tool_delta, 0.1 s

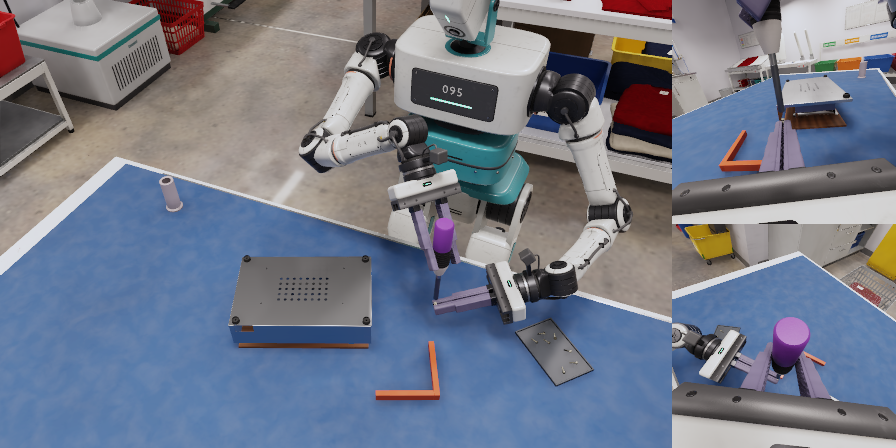R 168 844 752, 24 71 -66, -94 0 -34, 36. L 173 1004 764, -98 20 -9, -9 0 100, 2. Base. Camera 1111, -3 70 72, 100 5 0

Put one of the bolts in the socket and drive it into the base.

R499500501500500500464 L500500500500500500498 B500500500
